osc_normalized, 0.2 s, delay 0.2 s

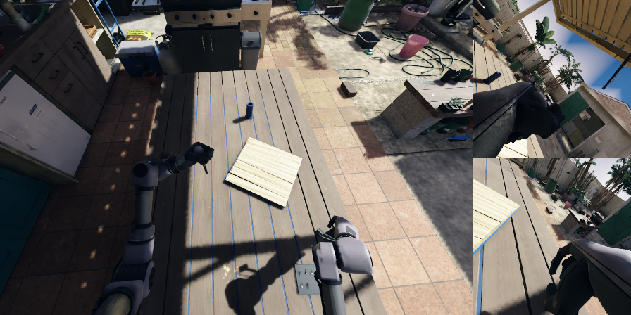R 307 -353 862, -2 4 -100, 73 -68 -4, 6, tips 15 31 109, 22 61 110, 5 44 74, -11 40 66, -27 38 59. L 516 73 1064, -35 -93 11, -94 34 -8, 0, tips 36 -61 104, 21 -36 70, 5 -35 69, -11 -31 64, -26 -32 58. Base. Head 0 60. Camera 227 0 1566, 50 0 -87, 0 -100 0

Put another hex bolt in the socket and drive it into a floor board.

[-0.225, -0.109, -0.004, -0.016, -0.005, -0.161, 0.88, 0.000, 0.000, 0.000, 0.000, 0.000, 0.000, 0.000, 0.000, 0.000, 0.000, 0.000, 0.000, 0.000, 0.000, 0.000, 0.000, 0.000, 0.000, 0.000, 0.000, 0.000, 1.00, 0.000, 0.000, 0.000, 0.000, 0.000, 0.000, 0.000, 0.000, 0.000, 0.000, 0.000, 0.000, 0.000, 0.000, 0.000, 0.000, 0.000, 0.000, 0.000, 0.000]
